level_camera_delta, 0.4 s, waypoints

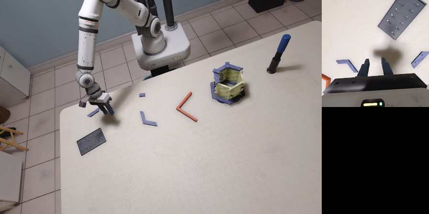R -425 839 504, 14 96 -26, -94 21 28, 35. Base. Camera 937, -15 85 51, 98 17 0

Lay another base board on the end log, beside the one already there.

R405522534521546504500
